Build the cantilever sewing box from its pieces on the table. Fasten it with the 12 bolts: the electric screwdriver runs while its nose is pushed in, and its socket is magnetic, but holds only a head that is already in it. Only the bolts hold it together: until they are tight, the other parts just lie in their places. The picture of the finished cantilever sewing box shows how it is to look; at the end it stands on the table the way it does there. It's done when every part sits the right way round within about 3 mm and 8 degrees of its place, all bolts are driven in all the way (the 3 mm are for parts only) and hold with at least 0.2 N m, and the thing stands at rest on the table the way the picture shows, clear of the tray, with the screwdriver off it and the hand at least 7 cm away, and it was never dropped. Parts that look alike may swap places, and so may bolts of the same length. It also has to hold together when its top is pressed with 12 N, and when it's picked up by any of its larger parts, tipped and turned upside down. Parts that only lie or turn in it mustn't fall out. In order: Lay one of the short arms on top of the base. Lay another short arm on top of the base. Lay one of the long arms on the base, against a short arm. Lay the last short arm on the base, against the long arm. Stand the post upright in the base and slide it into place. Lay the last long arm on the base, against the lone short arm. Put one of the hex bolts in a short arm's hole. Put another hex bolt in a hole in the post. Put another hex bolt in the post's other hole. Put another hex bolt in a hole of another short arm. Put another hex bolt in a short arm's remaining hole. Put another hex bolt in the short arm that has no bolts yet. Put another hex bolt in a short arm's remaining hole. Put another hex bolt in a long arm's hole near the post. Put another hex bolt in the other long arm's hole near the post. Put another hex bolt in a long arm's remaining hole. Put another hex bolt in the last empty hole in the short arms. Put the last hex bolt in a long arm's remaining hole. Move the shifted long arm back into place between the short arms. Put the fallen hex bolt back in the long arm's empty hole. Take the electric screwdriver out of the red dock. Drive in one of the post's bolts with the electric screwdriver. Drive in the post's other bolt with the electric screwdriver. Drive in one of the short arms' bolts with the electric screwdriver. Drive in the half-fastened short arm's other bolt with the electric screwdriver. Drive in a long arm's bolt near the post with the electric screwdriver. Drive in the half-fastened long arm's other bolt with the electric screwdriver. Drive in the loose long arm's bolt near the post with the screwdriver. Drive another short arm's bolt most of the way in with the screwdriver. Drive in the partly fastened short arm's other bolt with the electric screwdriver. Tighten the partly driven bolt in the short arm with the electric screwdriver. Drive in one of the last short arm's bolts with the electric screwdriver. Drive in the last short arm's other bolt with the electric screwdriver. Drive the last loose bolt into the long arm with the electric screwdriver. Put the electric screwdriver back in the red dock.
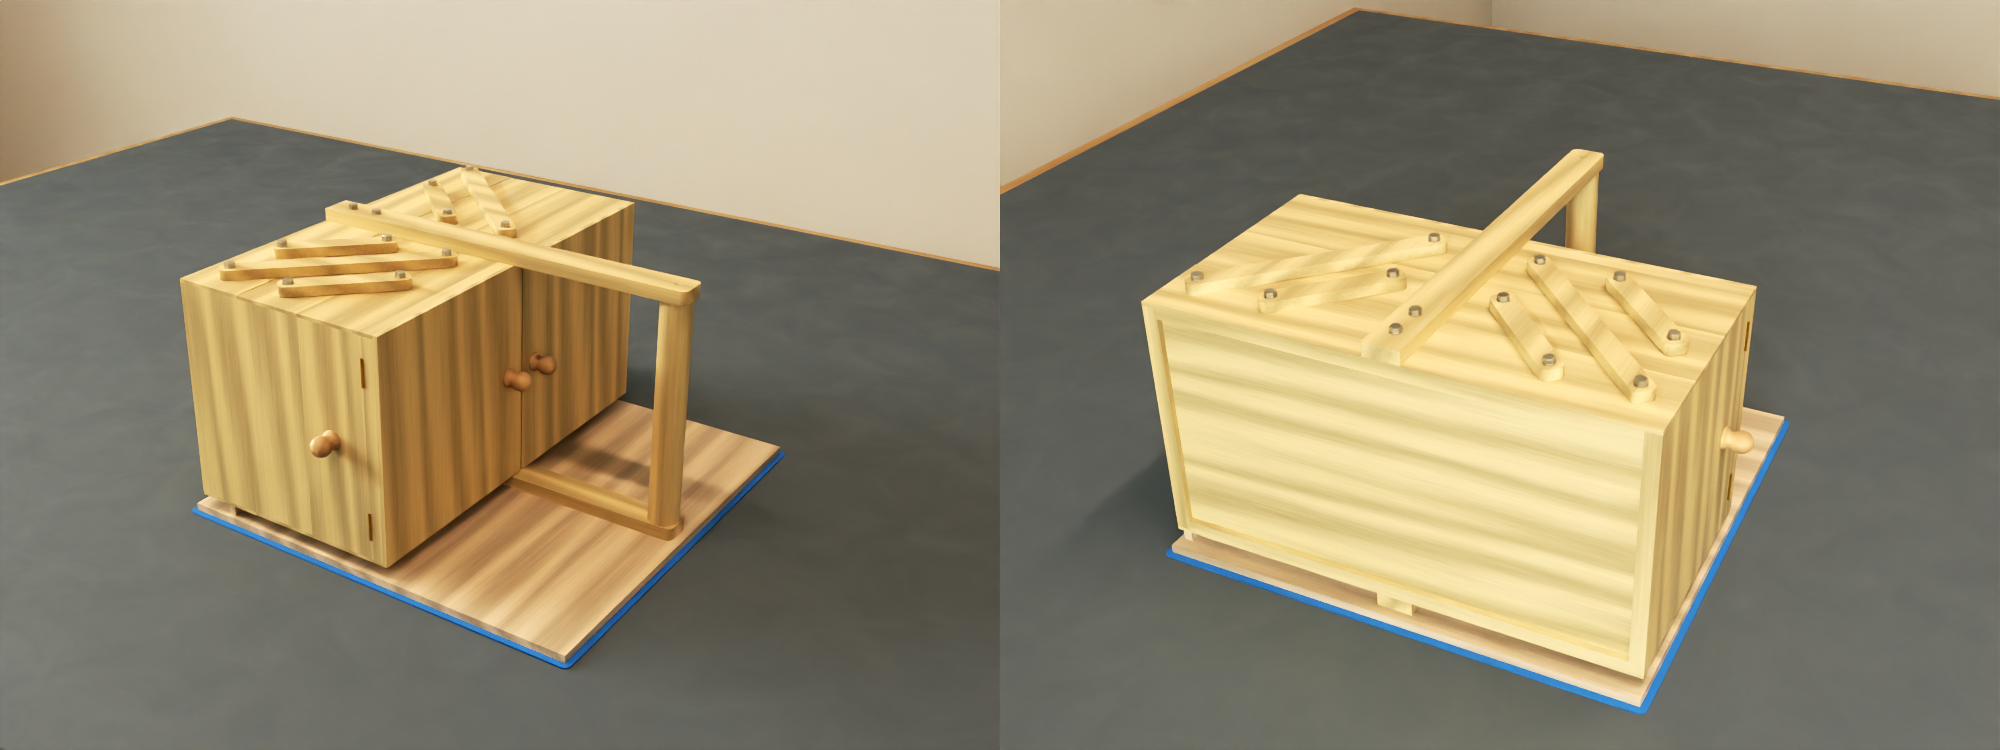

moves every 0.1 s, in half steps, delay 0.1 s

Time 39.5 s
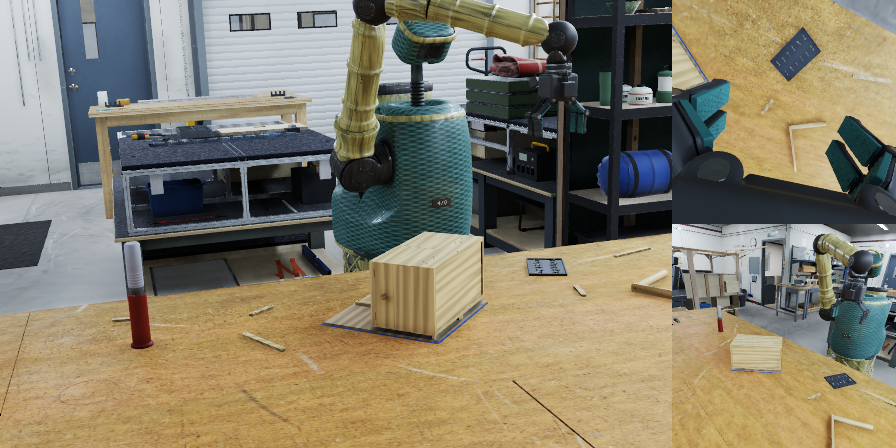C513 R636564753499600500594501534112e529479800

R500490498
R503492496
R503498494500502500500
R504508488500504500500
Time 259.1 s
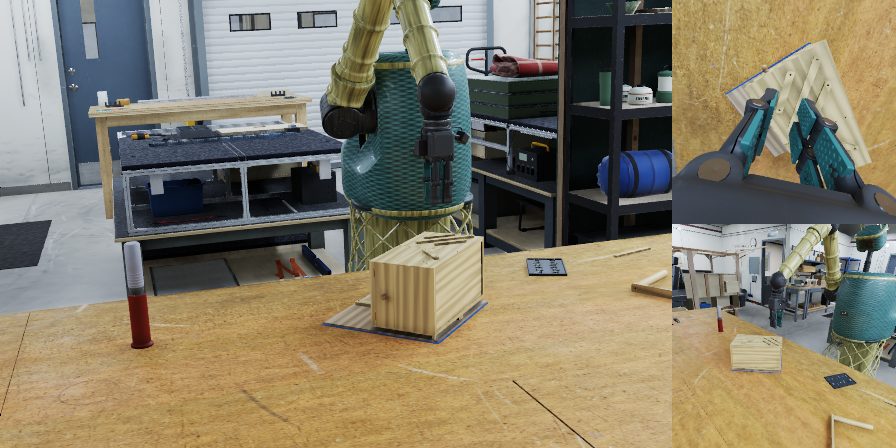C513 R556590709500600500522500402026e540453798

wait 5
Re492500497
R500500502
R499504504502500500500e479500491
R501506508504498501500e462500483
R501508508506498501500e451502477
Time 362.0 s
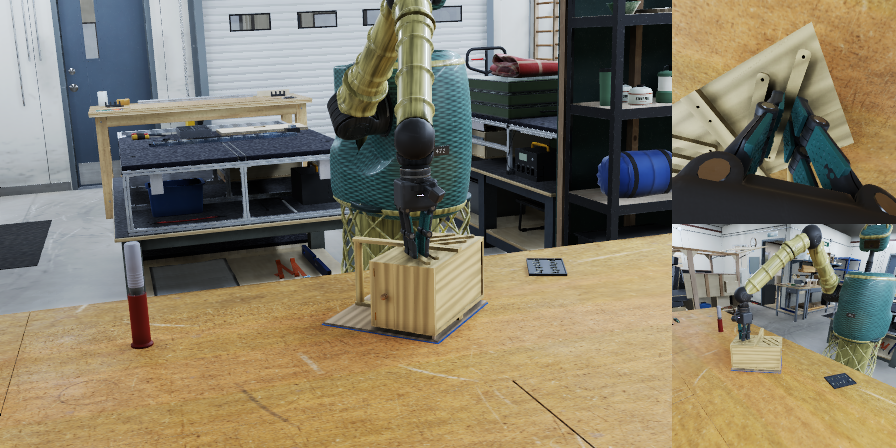C513 R540610668499600500403500475012e548476761

R500504500
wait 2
R500504498
hold
R502504498
hold
R502504500
hold
R500504502500500498500
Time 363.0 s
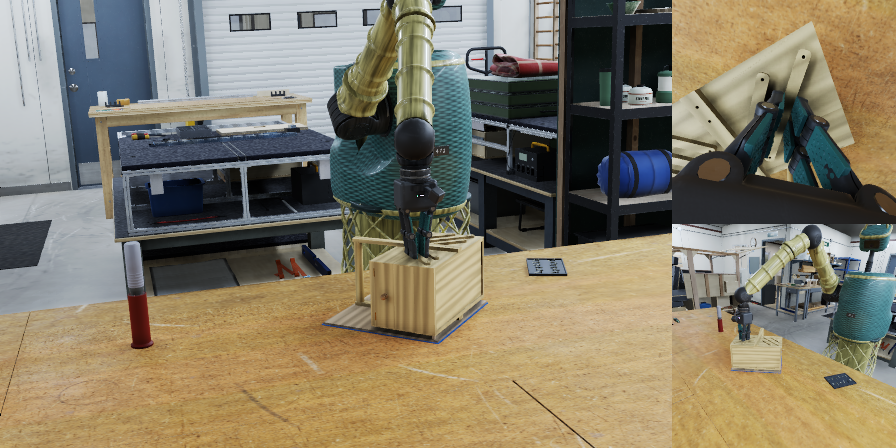C513 R540610668499600500403499475012e548477761

hold
hold
hold
hold
hold
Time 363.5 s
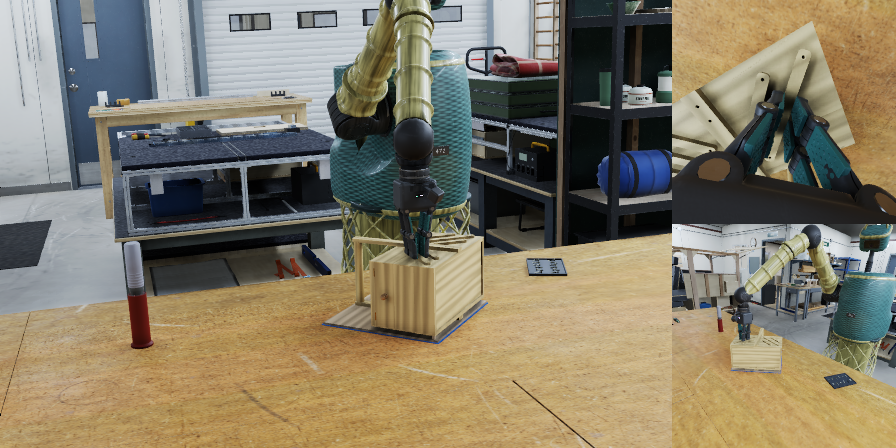C513 R540610668500600500403500475012e547476761

hold
Re569524509
hold
hold
R500504502500500502500
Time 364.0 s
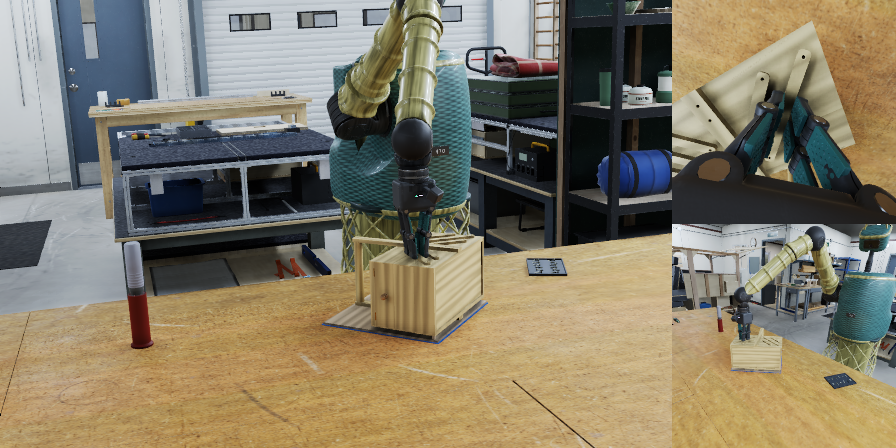C513 R539610668501600500403501475012e555479762

hold
hold
hold
hold
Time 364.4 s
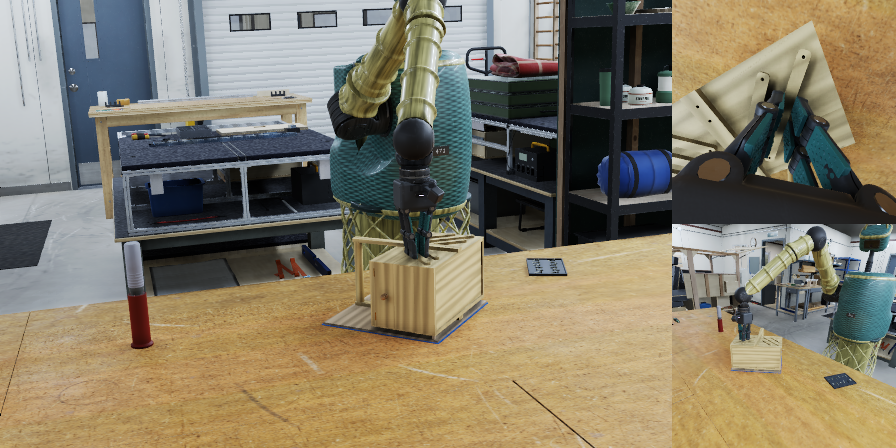C513 R540610668500600500403500475012e556479762

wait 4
R500504500
R500504498
hold
R500502498
hold
hold
hold
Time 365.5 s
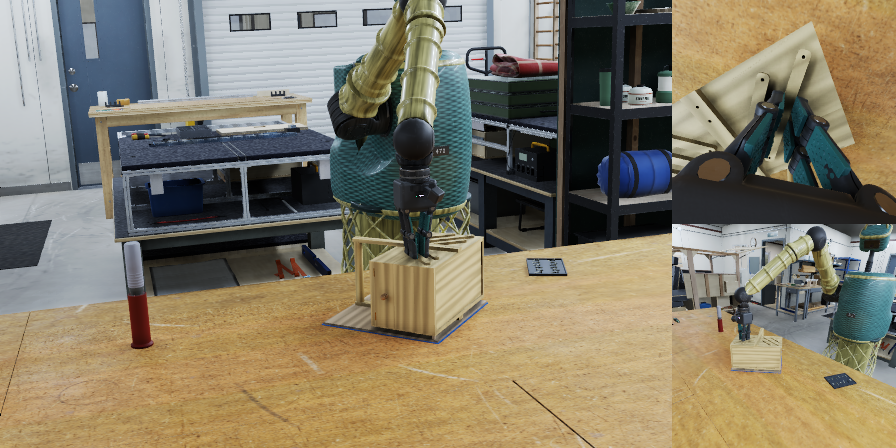C513 R540610668500600500403500475012e556479762

hold
hold
hold
Re512508500
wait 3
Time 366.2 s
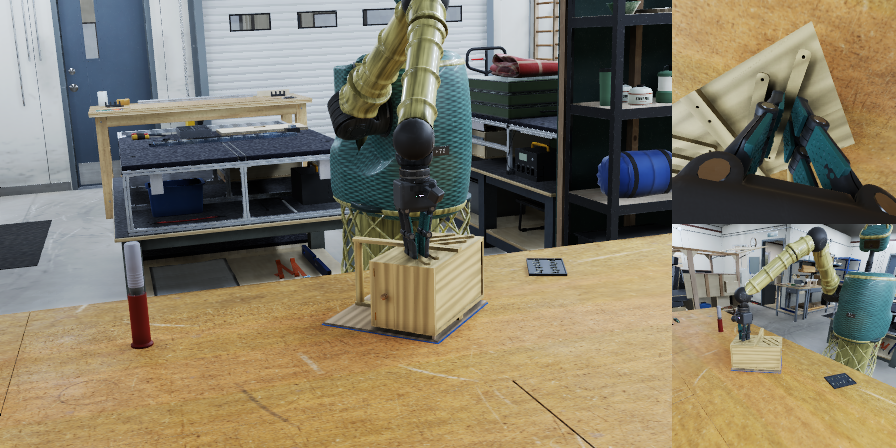C513 R540610668500600500403500475012e558480762

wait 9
R500500498
R500500498500500500515
R500500498500500500506
hold
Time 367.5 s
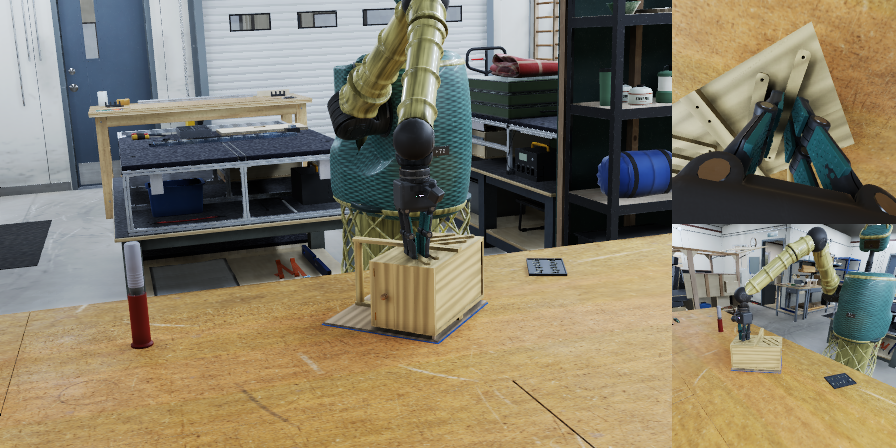C513 R539610668500600500403500475023e558480762

hold
R502500500
hold
hold
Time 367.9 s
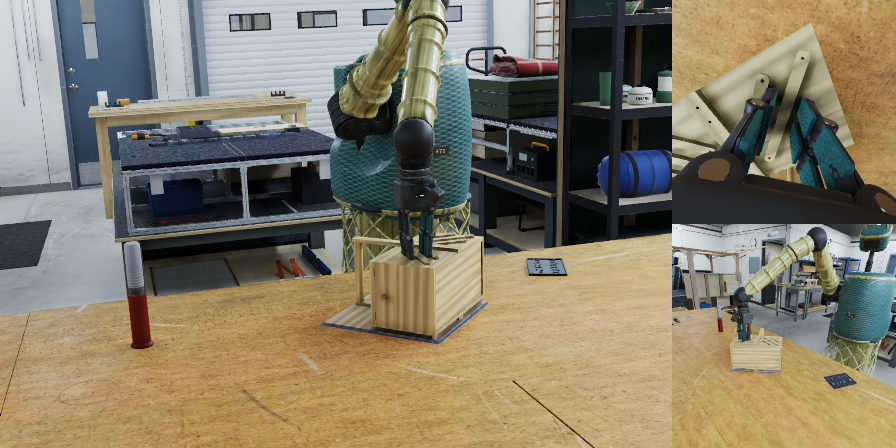C513 R540610668500600500403500475020e558480762

hold
R500496500
R500490500
R502480502
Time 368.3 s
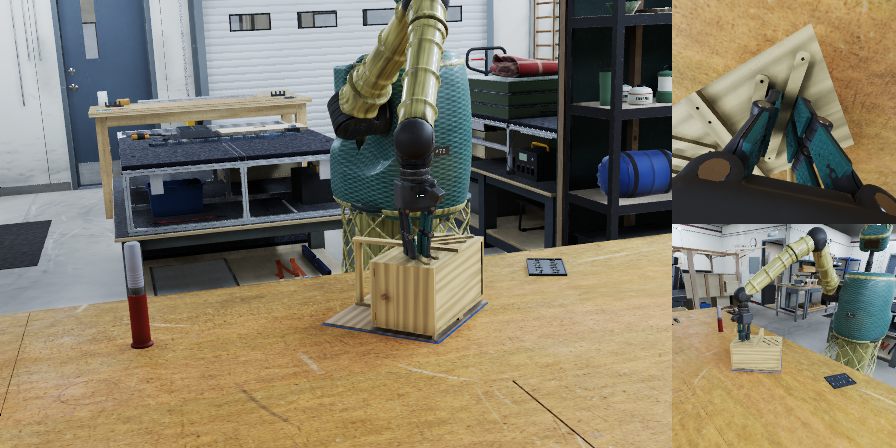C513 R540610668500600500403500475018e558480762

R502468502
R502464502
R500472502
R500484500500500500508
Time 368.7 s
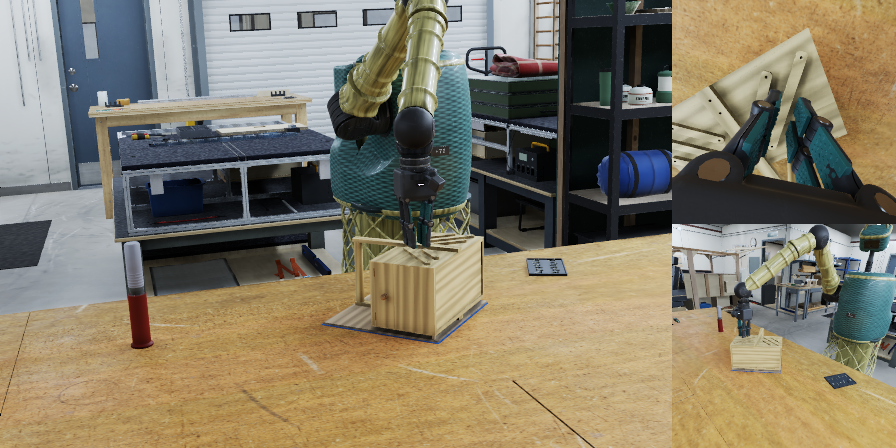C513 R540603668500600500403500475018e558477765

R500492500
hold
hold
hold
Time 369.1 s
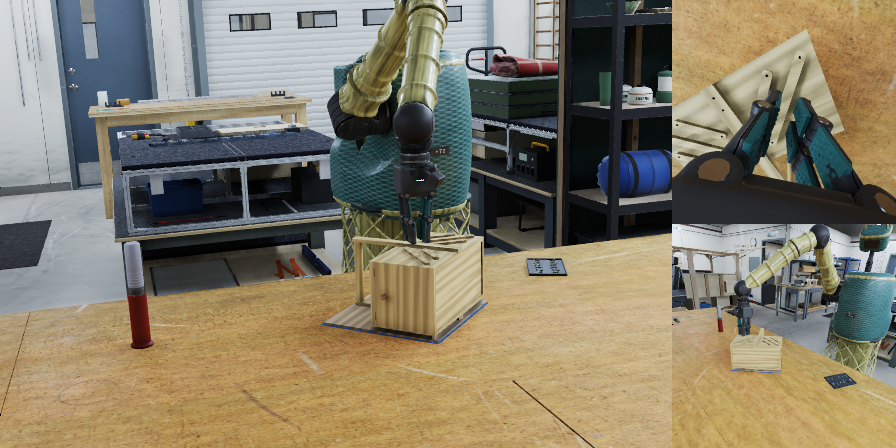C513 R540602668500600500403500475020e558476766

hold
hold
hold
hold
hold
hold
hold
hold
R500500500
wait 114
R496500501500502500500 B500500494
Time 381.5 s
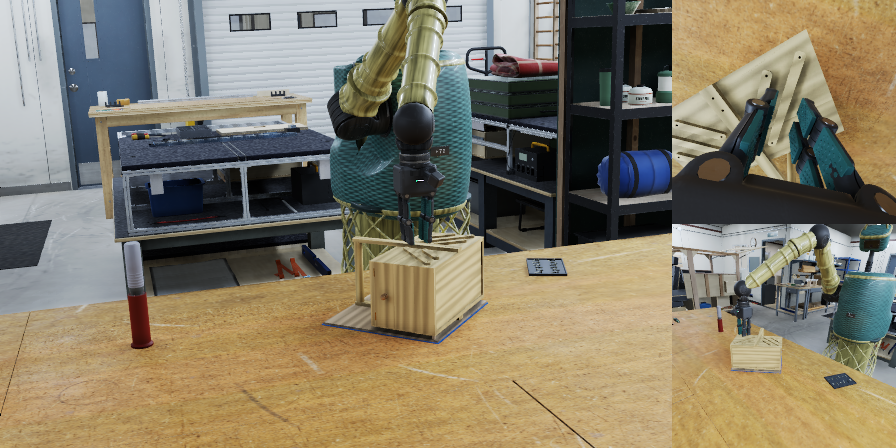C513 R540602668500600500403500475026e558476765

R475500503500504500500 B500500482
R447500507500506500500 B500500472
R438498508500508500500 B500500474
R475498505500504500500 B500500486
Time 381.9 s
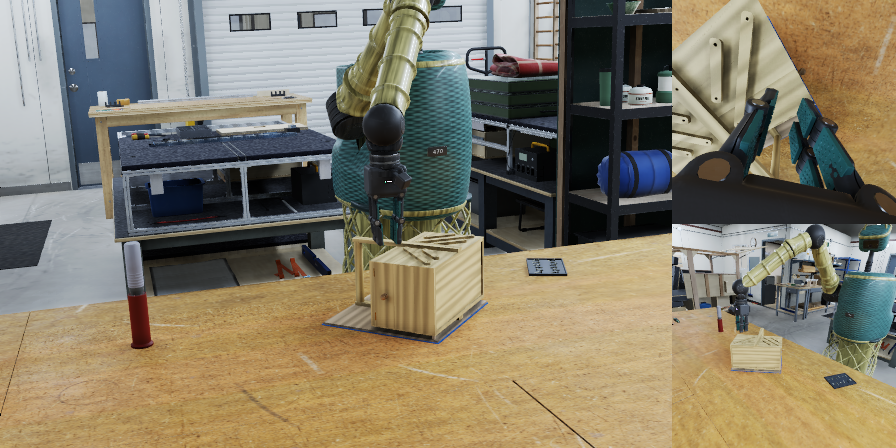C513 R520602671500600500401500484026e550476765

R531498496500496500500
R560498492500492502500
R547498494
R521500497500498500500
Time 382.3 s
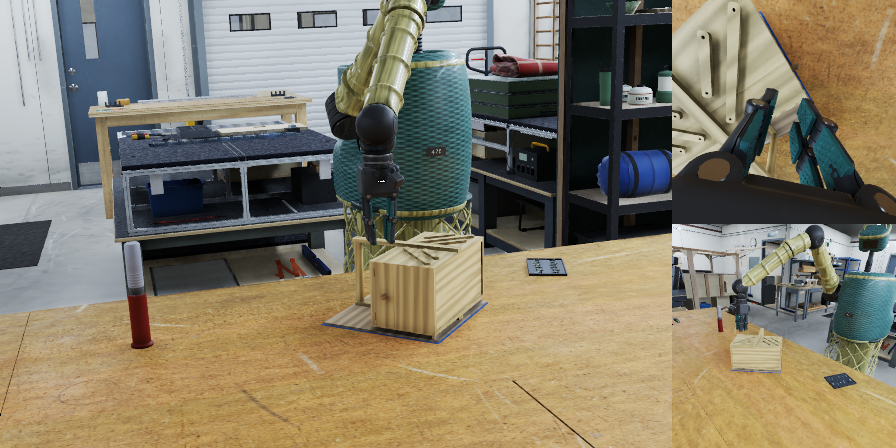C513 R522602670499600500401500483026e548476766

R506502499
R506500499
hold
hold
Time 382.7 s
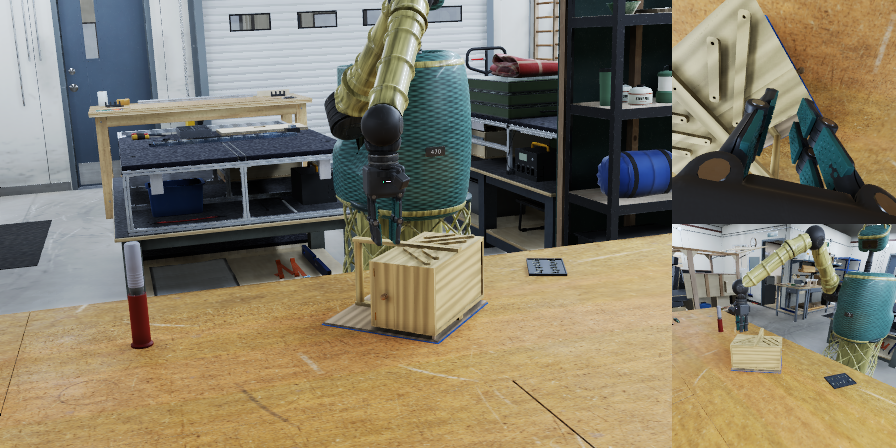C513 R524602670500600500402500483026e549477766

hold
R500500500
hold
hold
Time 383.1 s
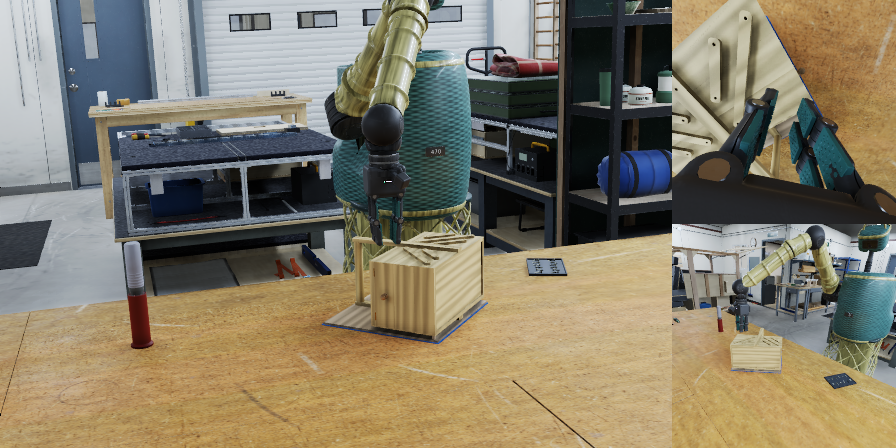C513 R524602670500600500402500483026e550477766

hold
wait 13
R500496500
R500490500
R502484502500498500500
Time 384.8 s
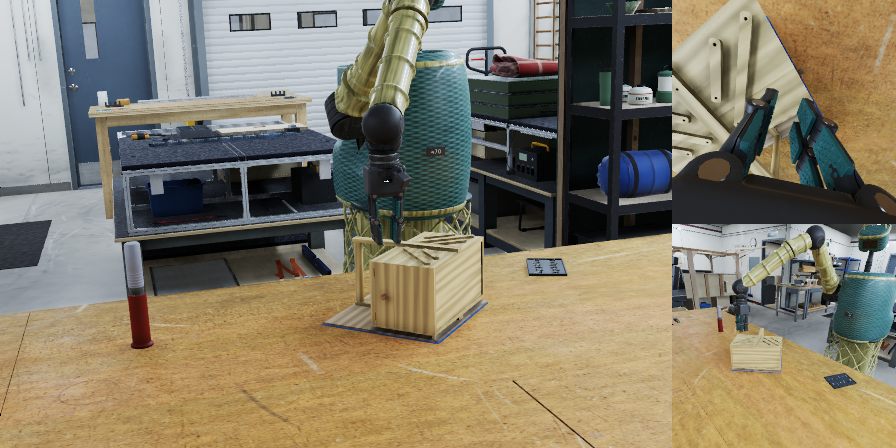C513 R524602670500600500402500483026e550477766

R505480505500494500500
R511480510500490500500
R514482514500484500500
R519488521500476500500
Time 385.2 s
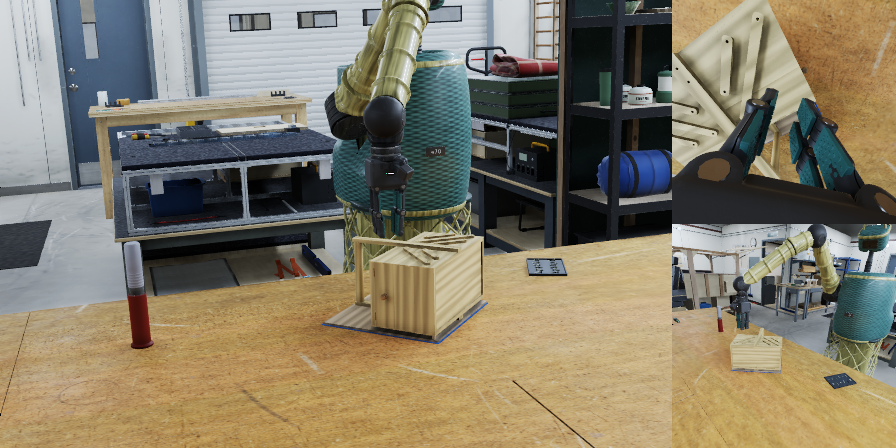C513 R525598671500600500403500477026e550474768

R527494526500470500500
R533500529500466500500
R533502529500464500500
R532504530500462500500
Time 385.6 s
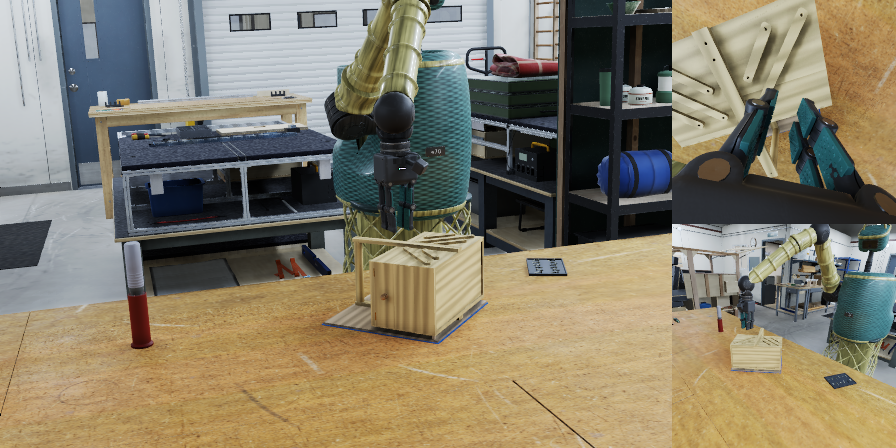C513 R531597677500600500410500456026e550470772

R534506533502462500505
R534506531500462500500
R538508529500462500504
R537506529500462500500
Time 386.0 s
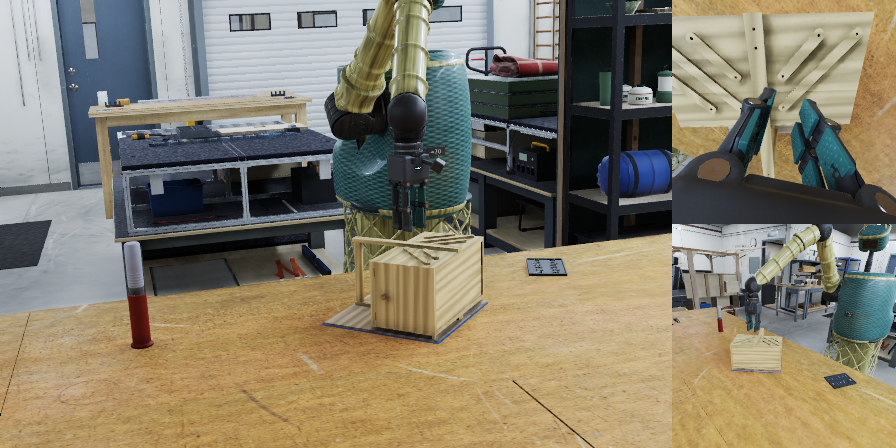C513 R538598683500600500427499432034e550466776

R534506531502462500505
R532504530502462498500
R534506531500462498503
R535504529500462500500
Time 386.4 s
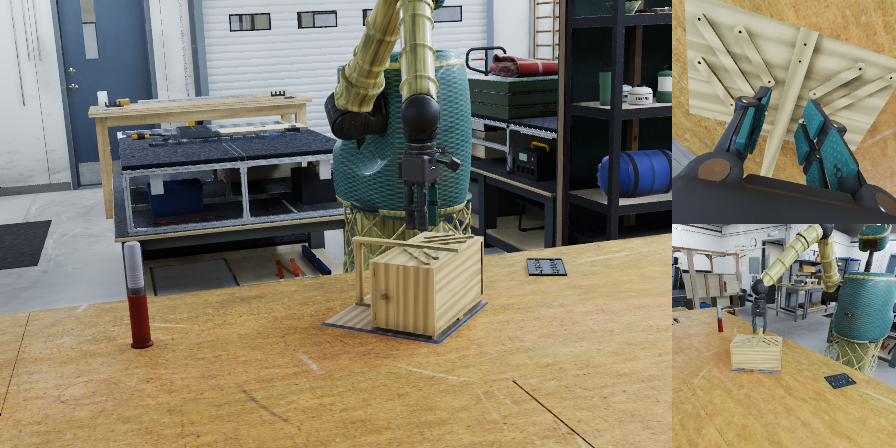C513 R546600689500600500449500414043e549463779

R534506531500462500505e489486511
R534504531500462500500
R532504530500464500503
R535504529500464500500
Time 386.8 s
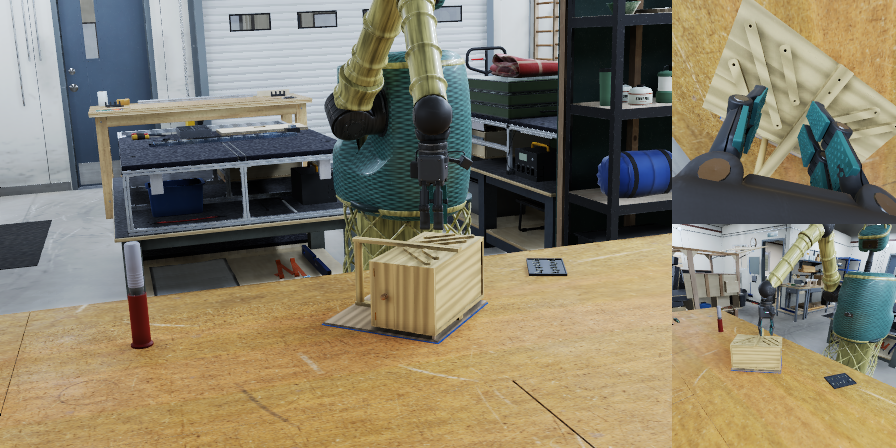C513 R553601696499600500475500403052e547460782

R537504529502462500505
R535504529502462500500
R533504529500462498503
R535502529500462498500e481490504
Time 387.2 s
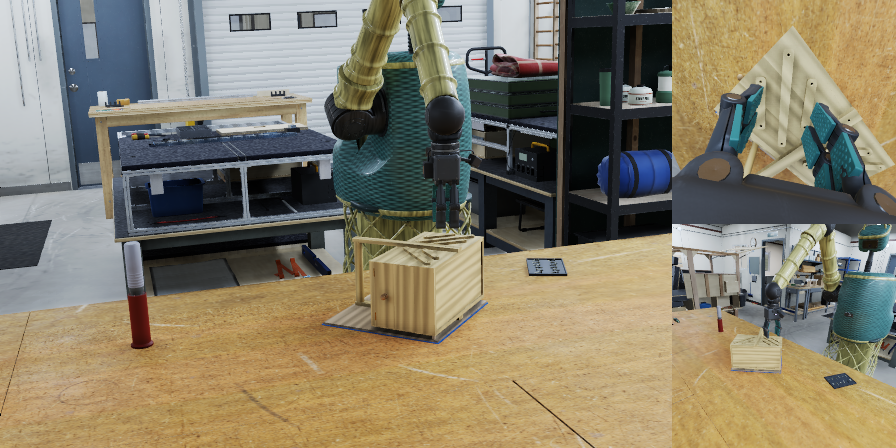C513 R561602702499600500503500400061e546458784

R534502531500462500504
R535504529500462500500
R535506529500462500505
R532506530500462500500
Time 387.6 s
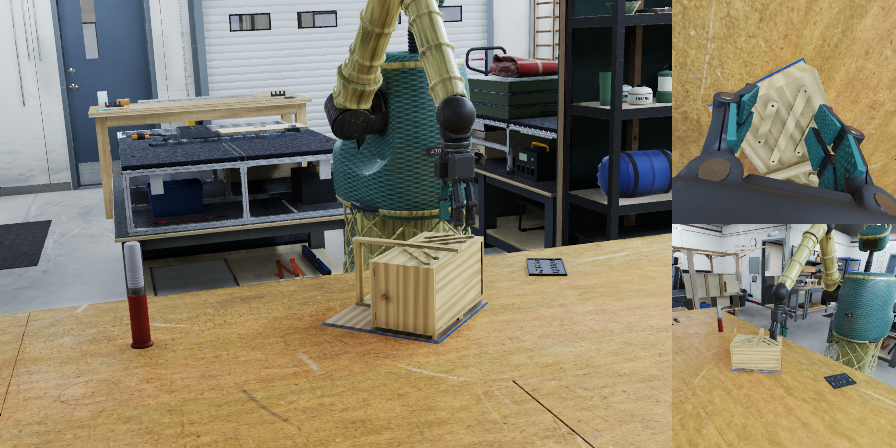C513 R568603708500600500532500405069e544456785

R532506534502462500503
R534504533502462500500
R534506531500464498504
R535508529500464498500
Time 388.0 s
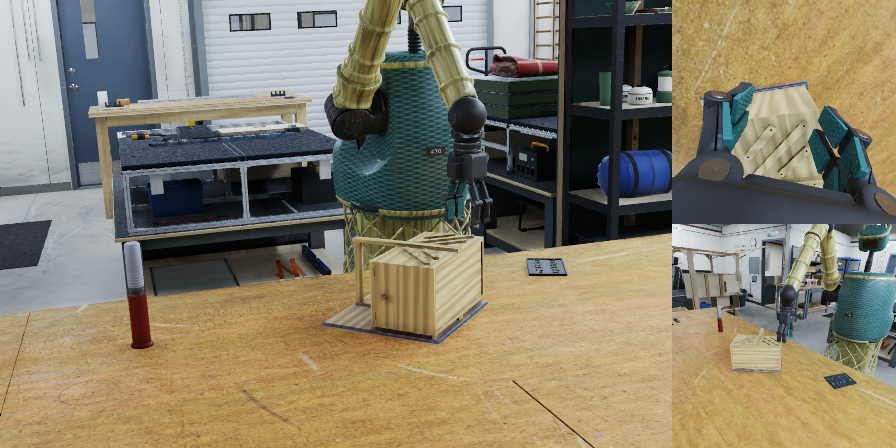C513 R575604715499600500557501418078e543455786

R535510529500462500504
R537512529500462500500e495504493
R538514531500462500504
R537516529500462500500
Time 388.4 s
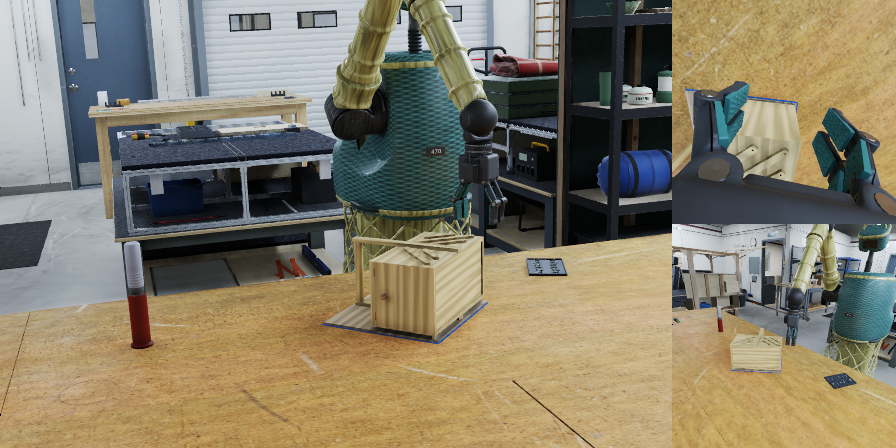C513 R583607721500600500578500437087e543455786

R537516529500462500504
R536516531500464500500
R532516530502464498503
R530518530502462498500
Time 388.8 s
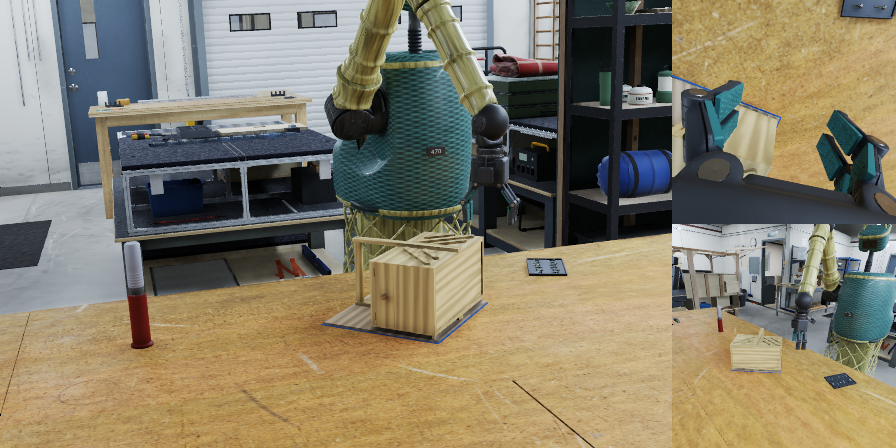C513 R590610728499600500592501461096e545456785

R530518530500462500504
R532518530500462500500
R534516531500462500504
R533516529500462500500
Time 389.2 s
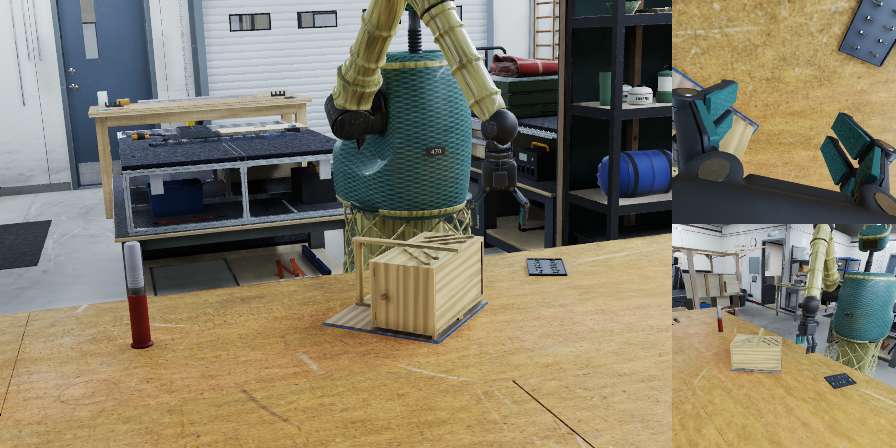C513 R597614734499600500599501489104e546459783

R533518527500462500505e504514486
R535518527500462498500
R535518529500462498500
R534518531500464500500
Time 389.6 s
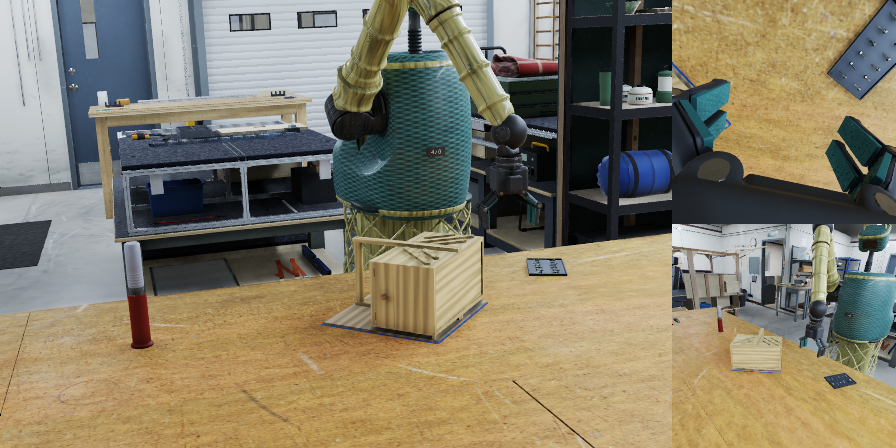C513 R604618740500600500598500518112e547461780

R536518531500464500500
R536518531500462500500
R533516529500462500500
R533516529500462500500
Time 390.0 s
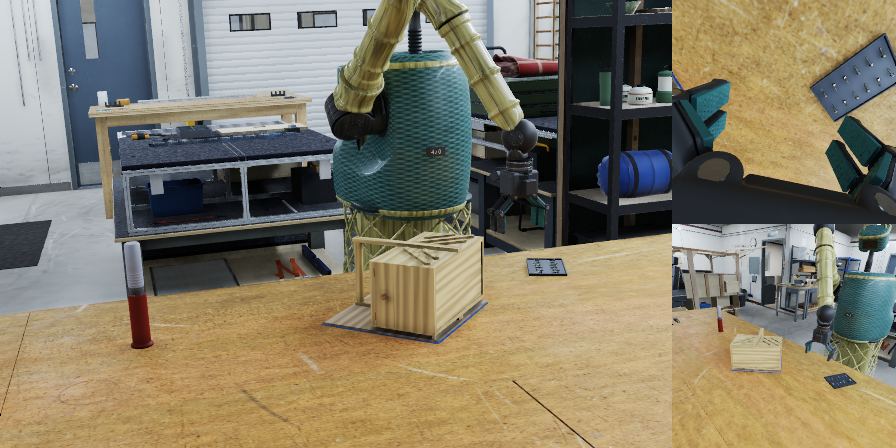C513 R612622746499600500589501545112e552464779

R534516531500462498500
R536518533500462498500
R534520531500462500500
R532518530500464500500
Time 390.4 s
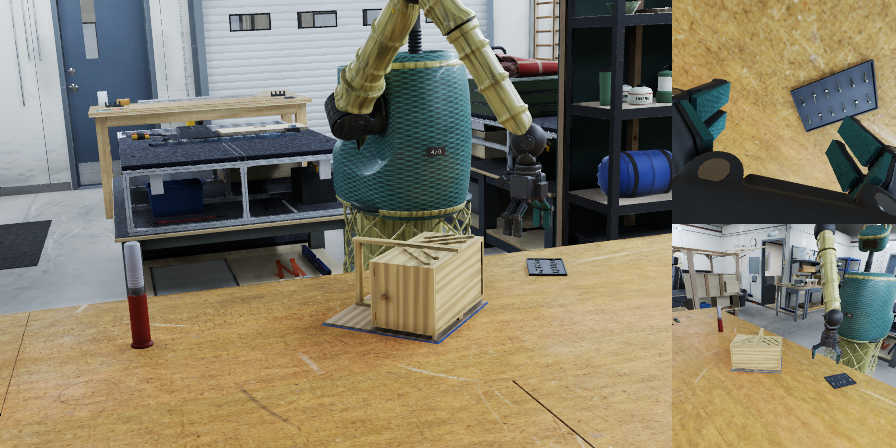C513 R619625753500600500573500568112e555468777

R533516529500464500500e512520485
R535514529500462500500
R535516529500462500500
R536516531500462500500
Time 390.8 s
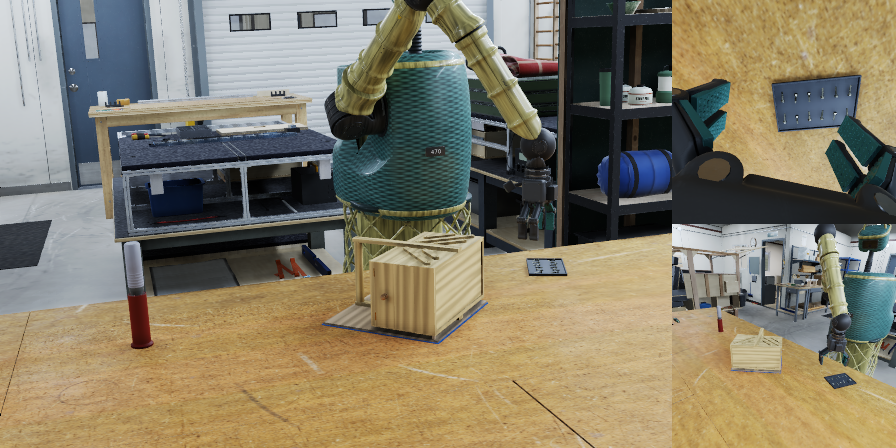C513 R627629759499600500551501586112e559472774

R534518533500464500500
R528518530500468498500
R523518523500472498500
R520518517500478500500
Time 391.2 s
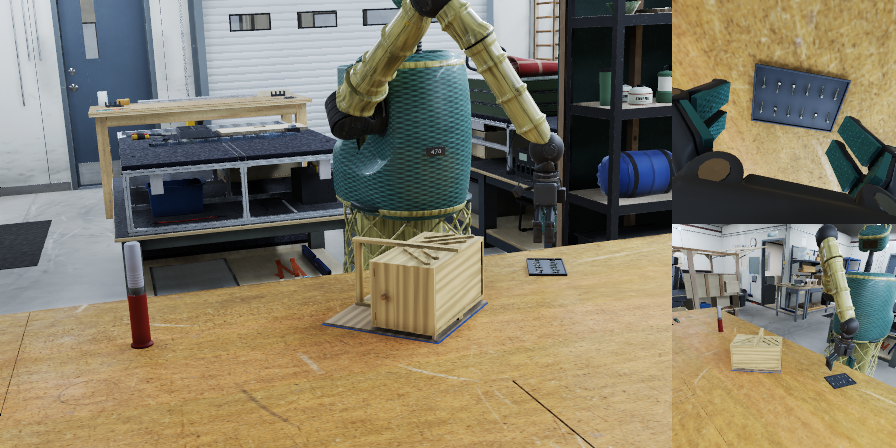C513 R633633765500600500528500596112e564476773

R514516514502484500500
R509512509500490500500
R502508502
R500504500
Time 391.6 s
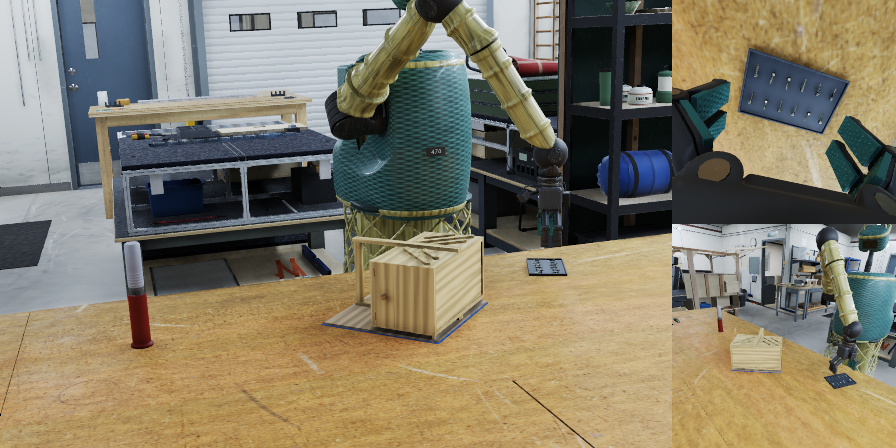C513 R636636768500600500517500599112e567480772

hold
hold
hold
hold
hold
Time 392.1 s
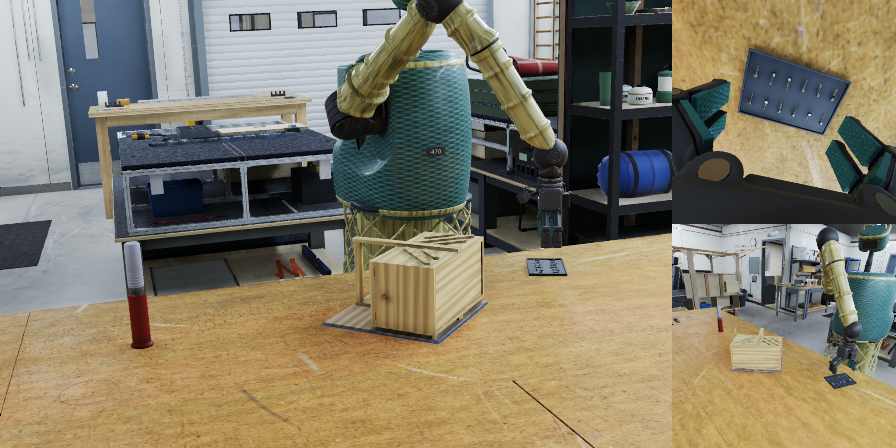C513 R636636767500600500517500599112e568480772

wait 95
R500500500500498500500
R500498500
R500496502500494500500
R500496502500488498500
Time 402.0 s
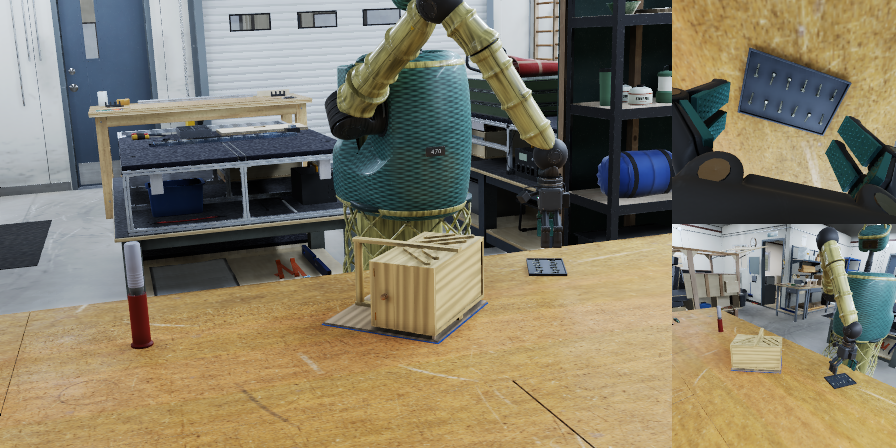C513 R636636767500600500516500599112e567480772

R501496504500480498500
R499498504500474498500
R499498504500468498500
R501498504498464498500e479512479
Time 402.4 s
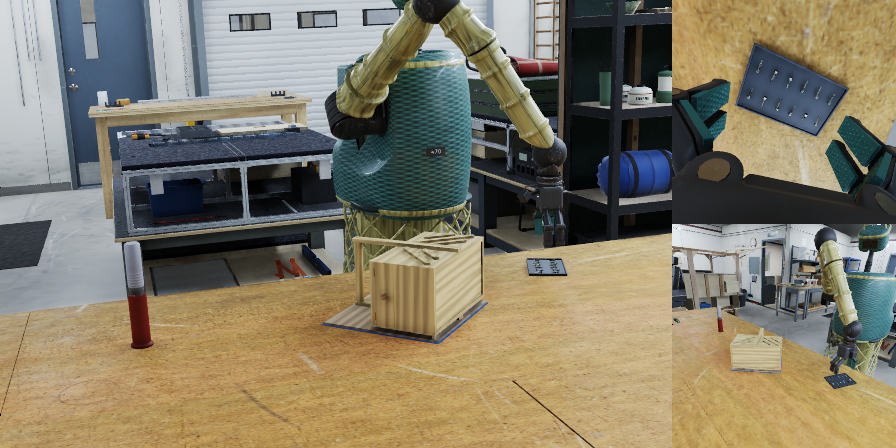C513 R636636768501600500503500600112e565480771

R501500504498462498495
R501502504498462498500
R501502506498462498491
R501502506498462498500
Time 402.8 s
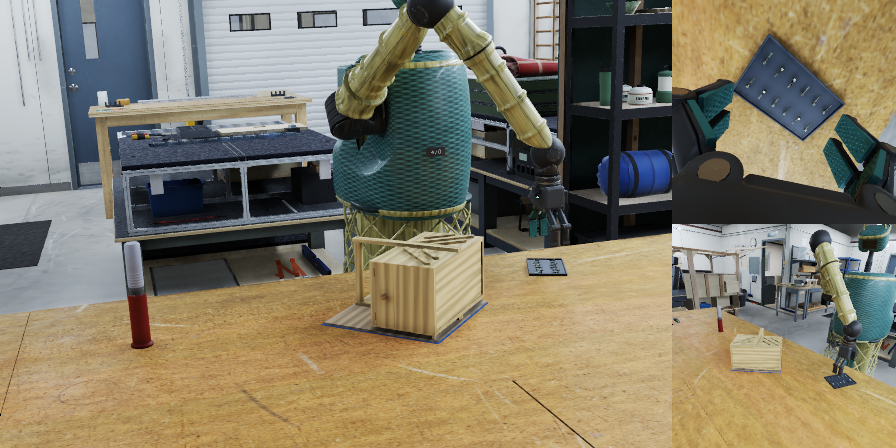C513 R636636769503600499475501597106e561483766

R499502504498462498495
R499502504498462498500
R499502506498462498494
R501502506498462498500
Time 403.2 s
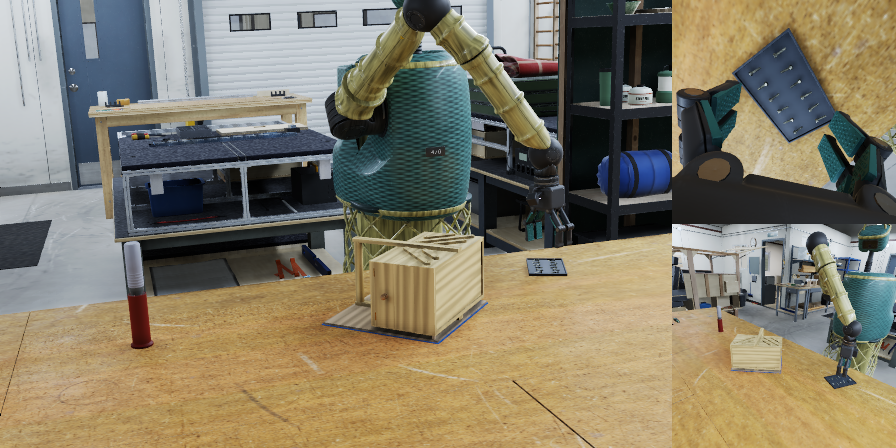C513 R636636770504600499449503586096e558485763

R501502506498462498495e481516479
R499502504498462498500
R499502504496462497495
R499500504496462497500
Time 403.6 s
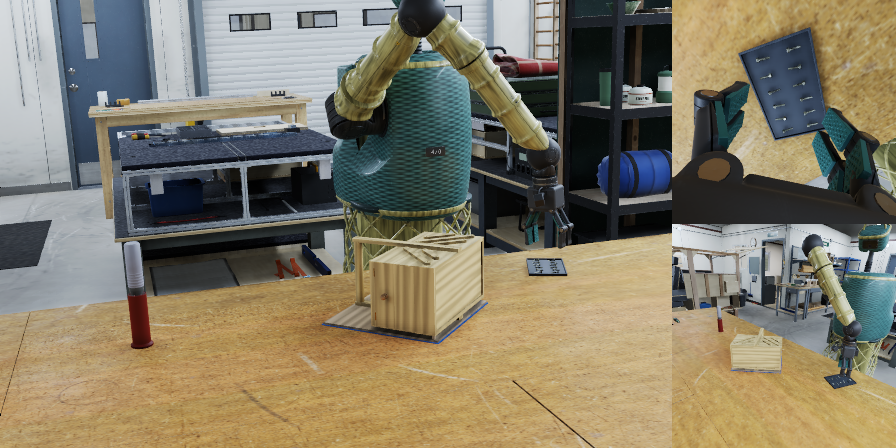C513 R636637771506600499426505567083e554488759

R501500506496462497495
R499502506496462497500
R499502506496464497495e484514484
R501500504496464497500
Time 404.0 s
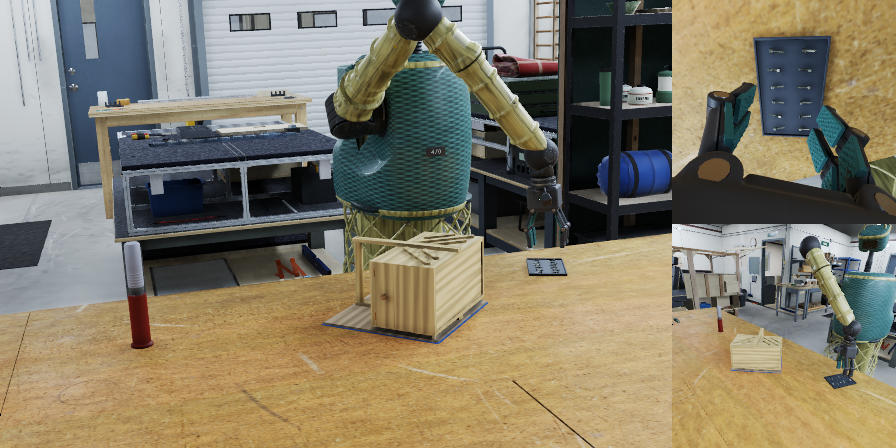C513 R636637772508600498410508543071e552490757

R501500504496462497495
R501502504496462497500
R501502504496462497494
R499502504496462497500
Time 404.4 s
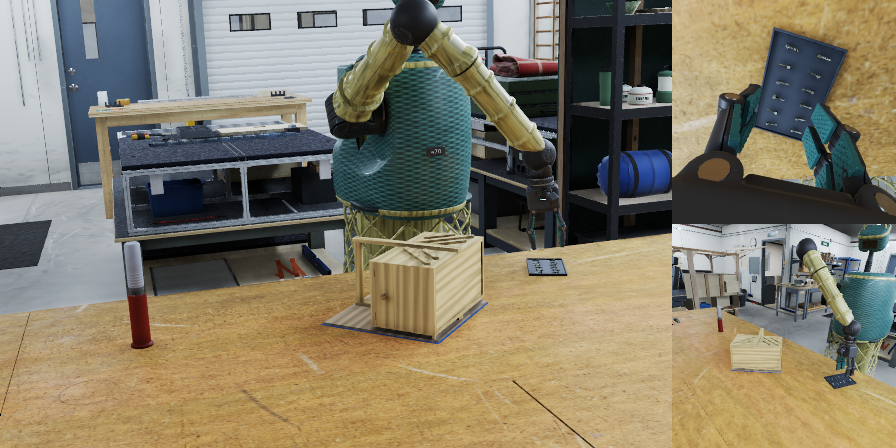C513 R636637773511599498402511516059e549493754

R499502506494462497495
R501502506494462497500e493510491
R503502506494462499495
R501502506494462499500
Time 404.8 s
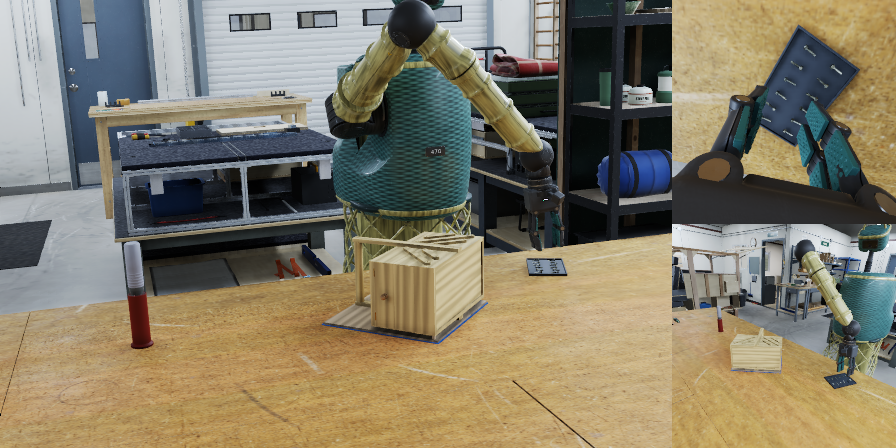C513 R637637774513599498402513487046e548495753

R501500506494462497495
R501498506494462497500e487512490
R501500504494462497493
R499504504494462499500
